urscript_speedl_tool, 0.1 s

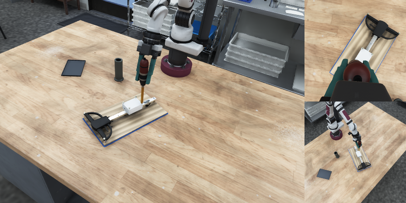R 4 504 705, -15 93 -32, -91 0 42, 32. Camera 1448, 5 66 75, 100 -8 0

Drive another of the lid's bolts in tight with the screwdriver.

speedl(in_tool([-0.004, 0.000, 0.010, 0.00, 0.00, 0.00]), a=5)
rq_move(184)
